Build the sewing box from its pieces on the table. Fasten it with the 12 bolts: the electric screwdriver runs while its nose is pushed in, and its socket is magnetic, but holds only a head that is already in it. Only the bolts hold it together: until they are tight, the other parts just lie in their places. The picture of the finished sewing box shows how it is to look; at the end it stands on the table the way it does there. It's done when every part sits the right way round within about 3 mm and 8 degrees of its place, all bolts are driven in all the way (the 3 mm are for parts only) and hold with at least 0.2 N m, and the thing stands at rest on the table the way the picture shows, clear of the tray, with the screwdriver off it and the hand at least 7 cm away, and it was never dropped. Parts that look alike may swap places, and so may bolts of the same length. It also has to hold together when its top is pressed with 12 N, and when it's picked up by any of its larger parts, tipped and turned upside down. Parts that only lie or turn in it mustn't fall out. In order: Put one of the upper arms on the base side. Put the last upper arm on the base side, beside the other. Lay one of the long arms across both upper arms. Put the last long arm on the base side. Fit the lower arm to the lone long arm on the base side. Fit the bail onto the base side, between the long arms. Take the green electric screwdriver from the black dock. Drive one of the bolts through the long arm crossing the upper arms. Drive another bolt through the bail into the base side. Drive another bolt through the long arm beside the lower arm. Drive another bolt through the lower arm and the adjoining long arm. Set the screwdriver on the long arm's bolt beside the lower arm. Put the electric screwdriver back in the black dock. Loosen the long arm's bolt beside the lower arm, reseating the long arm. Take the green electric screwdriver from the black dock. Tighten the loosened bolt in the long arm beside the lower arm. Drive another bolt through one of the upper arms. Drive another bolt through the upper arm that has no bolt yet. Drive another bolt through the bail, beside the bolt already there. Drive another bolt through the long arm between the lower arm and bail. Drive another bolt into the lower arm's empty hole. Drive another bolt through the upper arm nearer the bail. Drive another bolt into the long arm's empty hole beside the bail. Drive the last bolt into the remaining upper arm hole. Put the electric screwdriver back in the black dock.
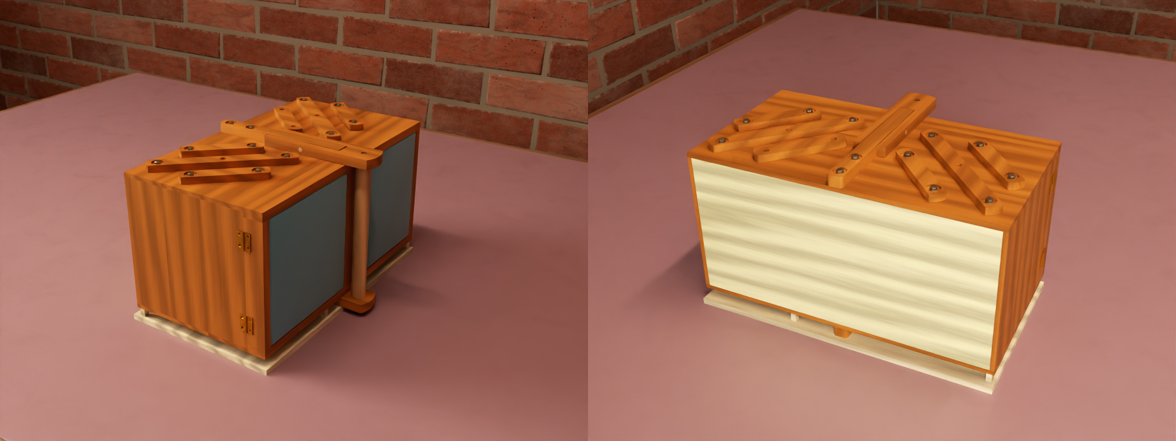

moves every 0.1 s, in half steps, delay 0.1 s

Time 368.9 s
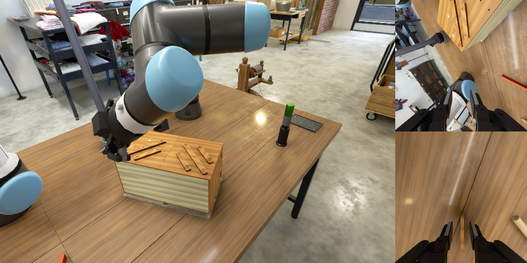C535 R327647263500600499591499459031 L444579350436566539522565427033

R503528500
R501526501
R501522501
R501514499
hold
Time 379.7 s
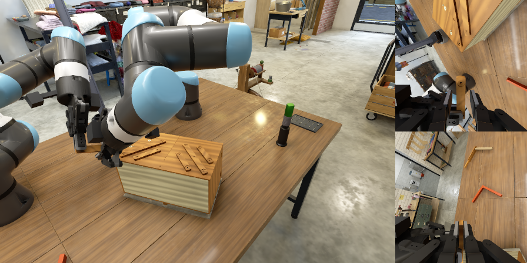C535 R428583351522565427437566540007 L437587354436566540521565427033

L500500500501500499468
hold
L500500500500500500500
hold
hold
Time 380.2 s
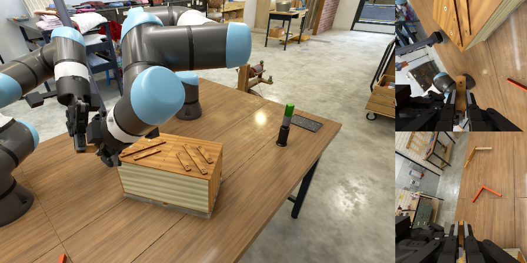C535 R428583351522565427436566540007 L438587354436566540521565427015

hold
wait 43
R500498500499500499514
R500498500497500500508
hold
hold
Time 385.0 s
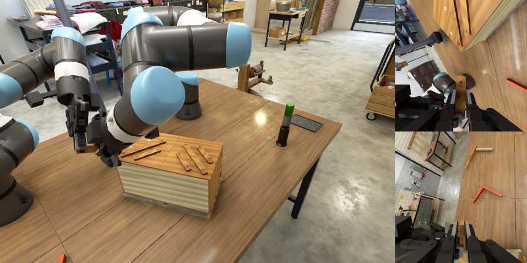C535 R428582351522564426436567539016 L438587354436566540521565427015

R500502500500500500509
hold
hold
hold
R499498501
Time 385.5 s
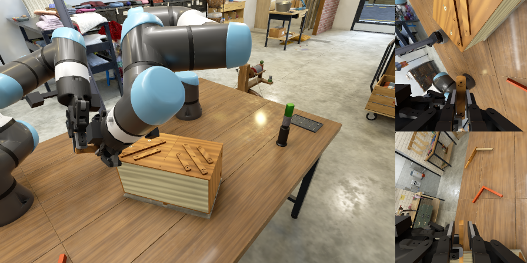C535 R428583351522564426437567539024 L438587354436566540521565427015

R498496504
R498492507
R495486515
R492480521501502499500 L500500503499500499500
R488478519504508496500 L503504509497502494500
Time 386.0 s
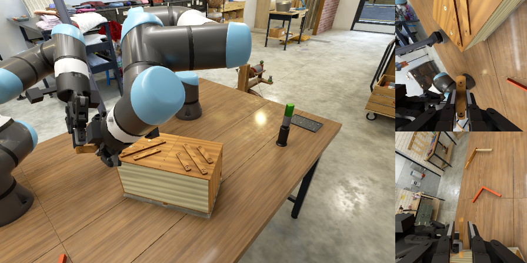C535 R427580355522564426437567539024 L438587354436566540521565427015

R484482512507514490500 L505508520496502490500
R479490498509524486500 L509514533494504484500
R477500481511532482500 L512518546488504475500
R476510465514538476500 L513524561483504467500
R473518454515544475500 L516530573479504462500
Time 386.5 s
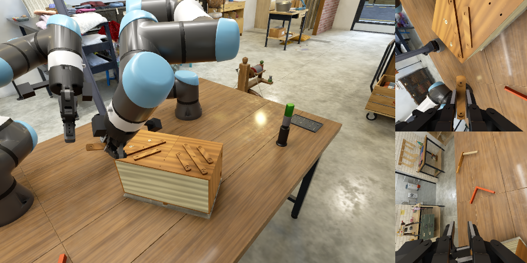C535 R421578352514568428460571559024 L440591365451579536529554421015

R474524448514546474500 L518532576476502459500
R474524448512546472500 L520530577475500458500
R472522447512548472500 L521528579473498459500
R474522448511548474500 L520530577472496461500
R475520450509546475500 L517532571473494465500
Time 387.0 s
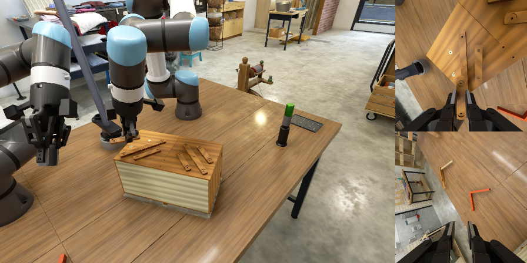C535 R414584339503574433504567574024 L445599384479596519542526413015

R477520448509546475500 L516534561477494469500
R475520450508546476500 L514534547481494477500
R476520451507546475500 L510532532486496485500
R476520451505548476500 L505528517493498490500
R478520452505548476500 L503522506
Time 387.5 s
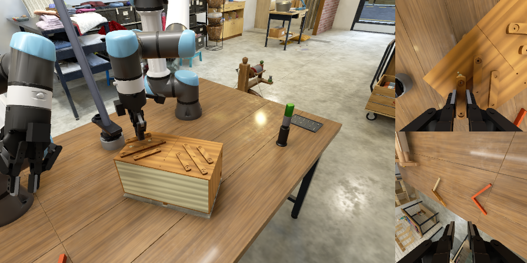C535 R407590325493580440551554567024 L449609397499600501549501413015

R476522454505546476500 L501514501
R476522454504546477500 L500510503
R478522452504548477500
R478522452502548479507
R478522452502548479500
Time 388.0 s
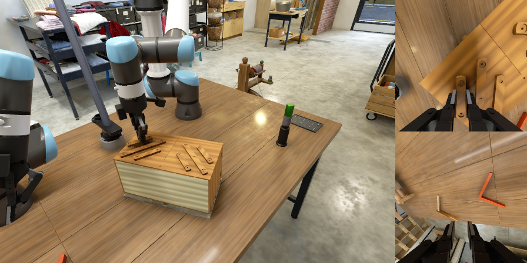C535 R400597310485585450588534533031 L449612398501600501550500413015

R478520452502548479500
R476520451502548479500
R476522454501548480500
R476522454501550480500
R478522452501550480500
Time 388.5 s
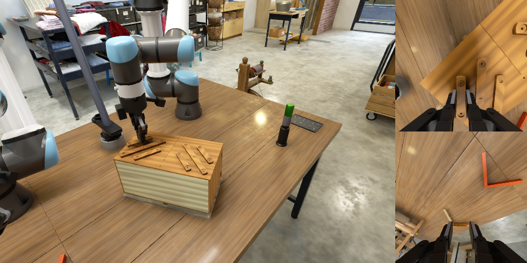C535 R394602298482589459598517493031 L449612398501600501550500413015

R478522452499550482500
R479520460499544484500
R488510478497524491500
R497502494
R500500500500500500500
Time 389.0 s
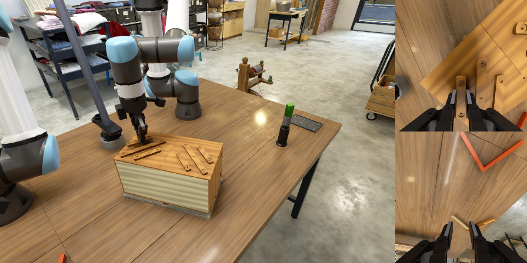C535 R390607289480592465591504459031 L449612398501600501550500413015

R500500500
hold
hold
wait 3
R495506486499516496500
R484516465499538487500
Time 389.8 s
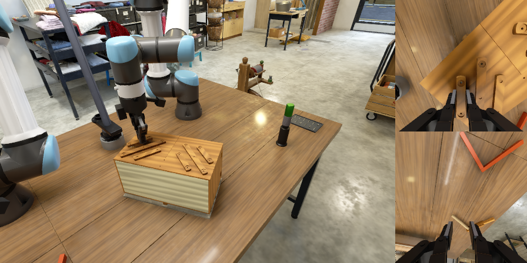C535 R389607287480592466589503455031 L449612398501600501550500413015

R478522452501548483500
R479522451499550482500
R479522451498552483500
R479524451499554484500
R479522451499552484500
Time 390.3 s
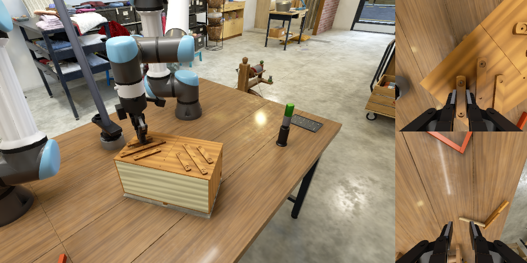C535 R384613275481595475561491421031 L449612398501600501550500413015

R479522451498552486500
R478518450498552486500
R478518452499552484500
R476520454498552486500
R476522454499554487500
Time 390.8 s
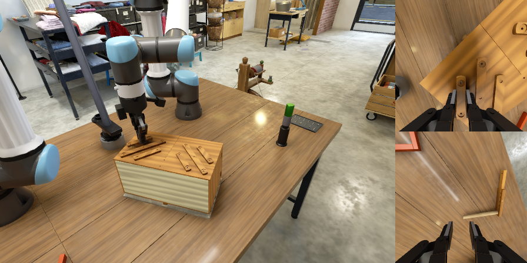C535 R378618262485597483513485402031 L449612398501600501550500413015

R478522452499554487500
R479522451499554487500
R479520451498554489500
R479520451498554489500
R479520451499554487500
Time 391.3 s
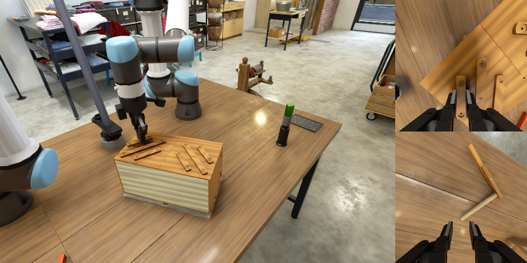C535 R371625247490599490455487412031 L449612398501600501550500413015

R481522453499554487500
R479520454498554489500
R478520452499552490500
R478520452500552489500
R480522455500550489500
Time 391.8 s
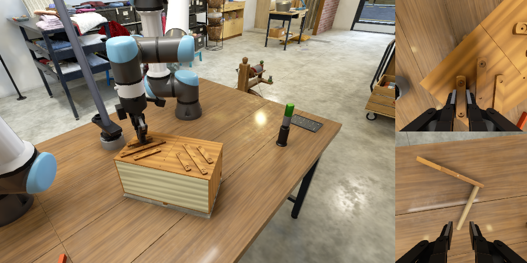C535 R366630235496600494419493441031 L449612398501600501550500413015

R483528461500542492500
R487536471499532493500
R492538480499522496500
R496536490500512497500
R499528496
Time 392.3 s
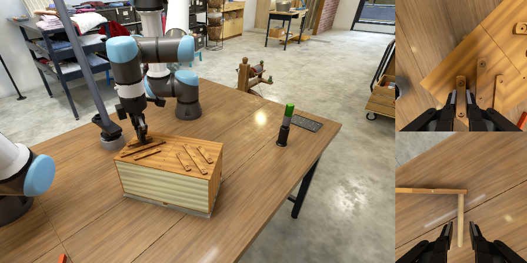C535 R362640227502600495404500471031 L449612398501600501550500413015

R500518500
R500510500
hold
hold
hold
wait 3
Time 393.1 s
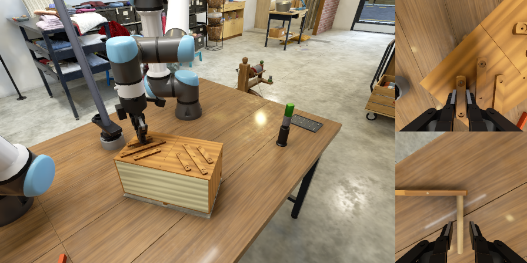C535 R362643227502600495404500471031 L449612398501600501550500413015

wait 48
L501502499499500501500
L501504499
L500506500
L500506500
L500504500
L500504500
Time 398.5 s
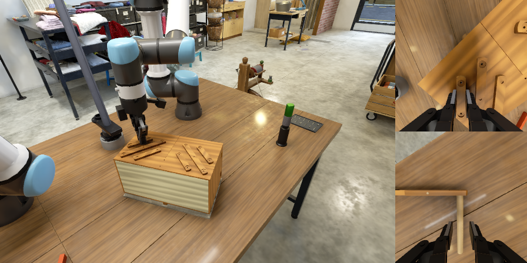C535 R362643227502600495404500471031 L449613398500600500550500413015

hold
hold
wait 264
L501504501500500500514
L500502500500500500506
L500500500
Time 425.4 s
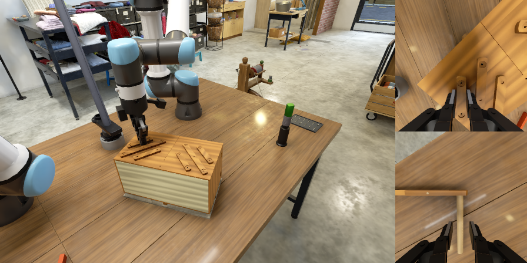C535 R362643227502600495404500471031 L449613398500600500549500413030

L500498500
hold
L500498500
hold
L500498500
L500494500
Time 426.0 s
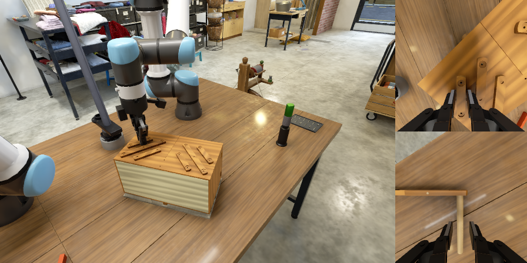C535 R362643227502600495404500471031 L449613398500600500549500413021

L500486500
L501478501500498500500
L508470506501494501500
L519464509503488503504
L533464515501480504500
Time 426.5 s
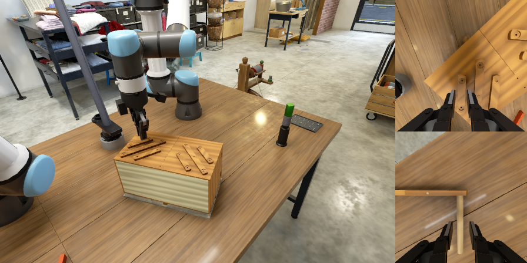C535 R362643227502600495404500471031 L451606399499600501554501416021

L543468523503472506508
L558476531504464507500
L571482535504456510505
L576486538505452512500
L578486540505452512505
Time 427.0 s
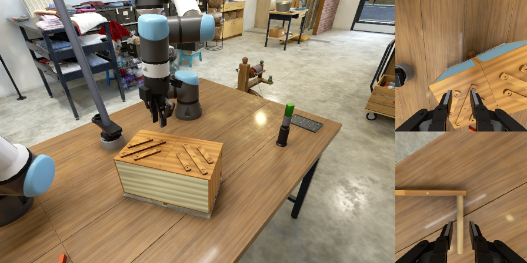C535 R362643227502600495404500471031 L466600406491600501577507437034

L578488540504452510500
L578488540504450510505
L578488540504450510500
L578486540502450511505
L579488538502450511500
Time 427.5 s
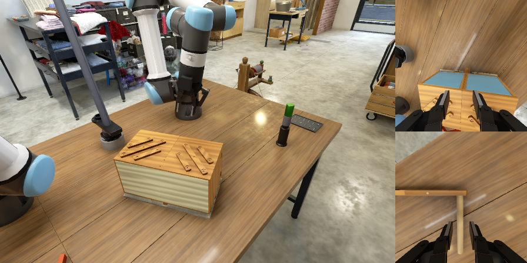C535 R362643227502600495404500471031 L487596417480598497596519479048

L579488536502452511504
L578490537502452511500
L578490540502452511500
L579490541502450511500
L578488540500450511500
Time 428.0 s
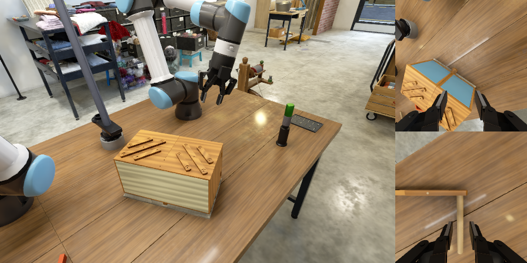C535 R362643227502600495404500471031 L511593429472595485590531530051

L576486541500452511500
L575484540500456511500
L567488534500460508500
L554492526500468508500
L538496517500478506500
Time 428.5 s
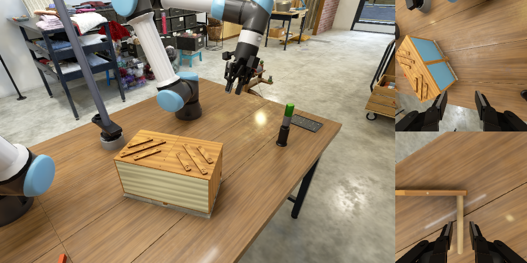C535 R362643227502600495404500471031 L530589438471591472567540562051

L524498511500486503500
L511500506
hold
hold
hold
hold
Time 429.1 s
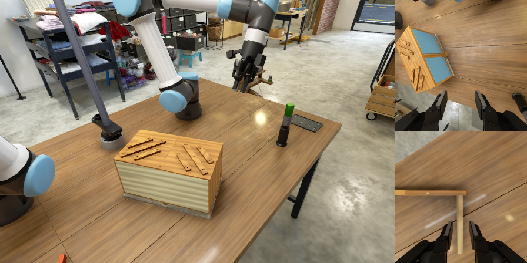C535 R362643227502600495404500471031 L533589440471591470563541566051

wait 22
R500504500
R500510500
R501520501
R501528501501500499500
R503532500
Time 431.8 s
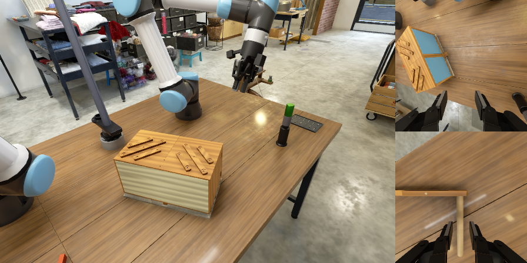C535 R362645227502600495404500471031 L533589440471591470563541566051

R501530499500500497500
R501526499
R500520500
R500514500
R500510500
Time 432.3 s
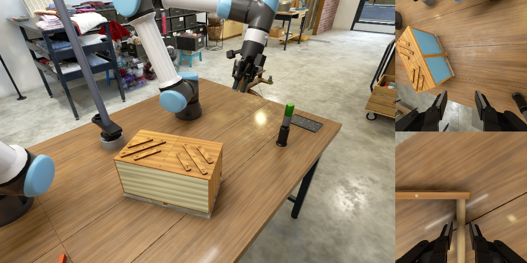C535 R363653227503600496404502471031 L533589440471591470563541566051

hold
hold
R500498500500500500469
hold
hold
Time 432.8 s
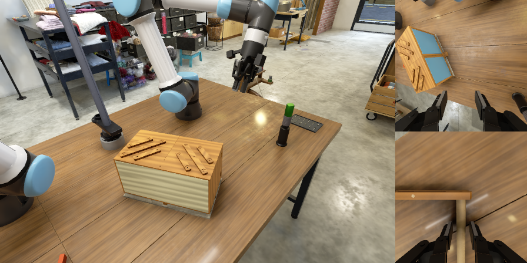C535 R363654227503600495404502471018 L533589440471591470563541566051

hold
hold
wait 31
R500498500 L496496496501502499500
R500492500 L492492491503508497500
R500482500 L483488488504518496500
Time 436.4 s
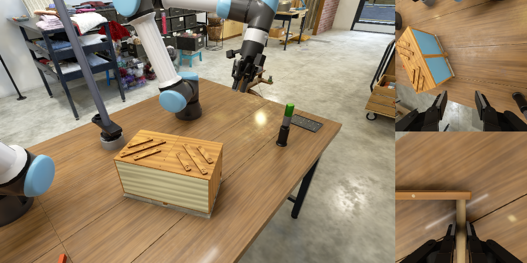C535 R362653227503600495404502471015 L533588439472591471564540565051

R501470501500498500500 L472482482507526496500
R507462510503494500500 L464476476510534493500
R515454519504490502500 L457472471512542489500
R526454534508480503500 L452468468512546489500
R535456547513472502500 L453466467512548489500
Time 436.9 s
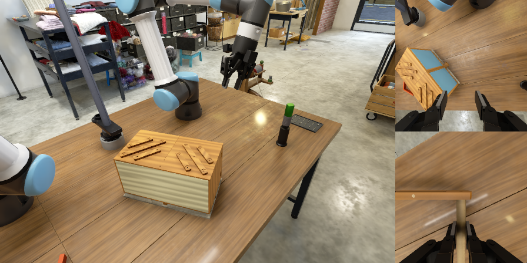C535 R365644230503600497406501465015 L523582433472595488584530545051

R542462557515466502500 L452468466512548489500
R547468565518462502500 L452466466510548488500
R548470570520458501500 L452466468512548489500
R550468568520458501500 L453466467512548489500
R550470566521460499500 L455468469509548489500
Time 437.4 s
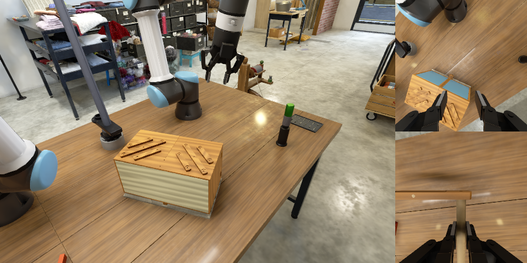C535 R377634247499599512424507435015 L510573424484598510599516504051

R553470566521460497500 L453468467509548489500
R554470570521458494500 L453466467510548488500
R552470571521458494500 L453464467510548488500
R551472570523460492500 L453464467510548488500
R548474570524460491500 L453466467510548488500
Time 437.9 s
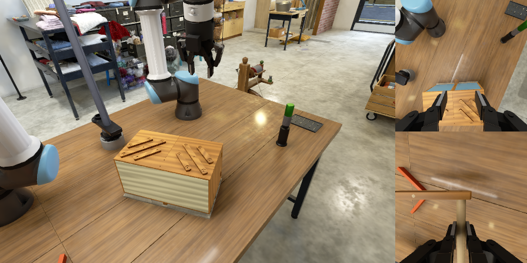C535 R391626265494596528455522414015 L497563415504597522591506459051

R547472568524462491500 L456466464510548488500
R550468571523462490500 L458464463509548486500
R552468571525462488500 L456466464509548486500
R552468571525464485500 L453466464509546486500
R552472571526464484500 L455468463509546486500
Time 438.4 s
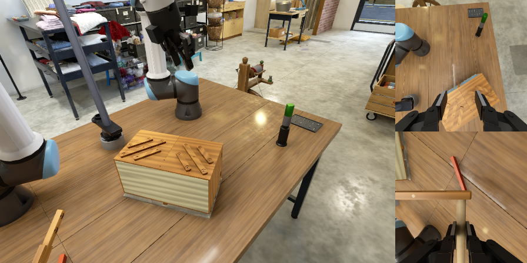C535 R406617287488588546494545411015 L483552405530593523560500420051

R552472571526464484500 L456468464509544486500
R552472571528466483500 L464472470508538488500
R554472570526466481500 L471478478505530490500
R553472569526468481500 L481486485502520493500
R552472571528468480500 L488492490502514496500
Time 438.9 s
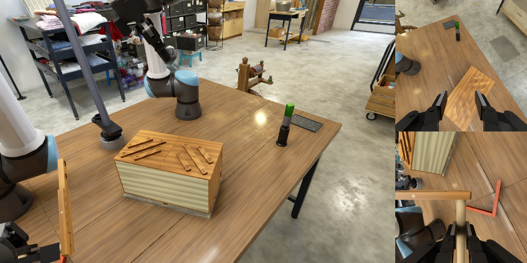C535 R419610304484580558528560425015 L475545398545588516533500405051

R552470571528470477500 L495496494
R552470571528470477500
R551472570529472476500
R551472570529472476500
R553472569528474474500
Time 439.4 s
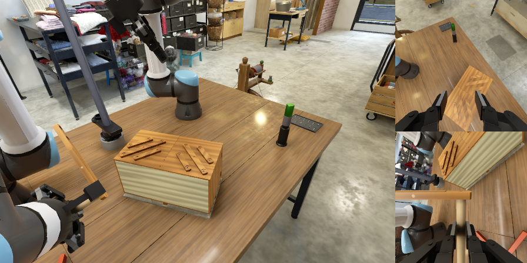C535 R433601324481567571560566454015 L473544397547587515528501404051

R553472566528476474500
R553468566529476473500
R551466567531476471500
R550470568531478471500
R550472568531480471500
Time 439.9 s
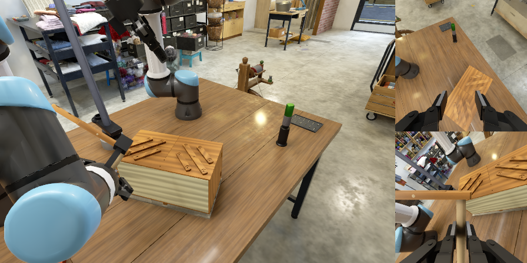C535 R448592344477552582584553490015 L473544397547587515529501404051

R551470570532482470500
R553470569531482469500
R554470567531484469500
R555470569531486469500
R554470570531486469500
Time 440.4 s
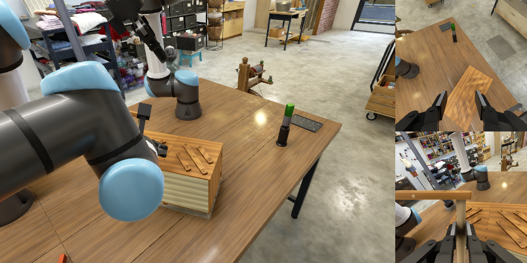C535 R461584361475538589595528515015 L473544397547587515529501404051

R553470569531488469500
R551470567532490467500
R551470567532490467500
R553472569532492467500
R554472570532494467500
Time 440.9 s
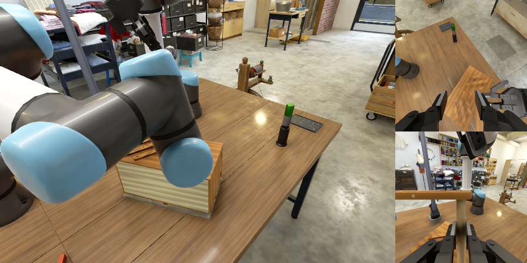C535 R475575380472521594595491530015 L473544397547587515529501404051

R553472569532496467500
R548472564531496469500
R542478554527498473500
R536482545523500478500
R529488531518500484500
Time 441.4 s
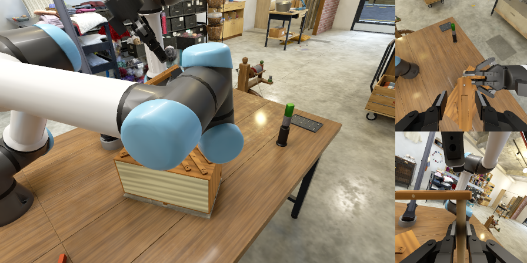C535 R488567398472504596585455527015 L473544397547587515529501404051

R518494519512500489500
R510498507
hold
R501500501
hold
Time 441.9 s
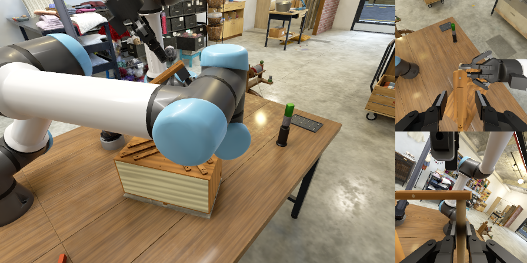C535 R491566401472500596583449524015 L473544397547587515529501404051

R500500500
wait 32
L501502501
L503508503
L506514503
L510520505500500497500
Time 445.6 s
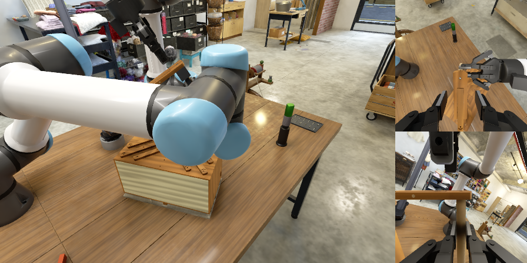C535 R491566401472501596583449524015 L474546397547587515529501404051

L514524506
L514524506
L511520506
L510518505
L507512502
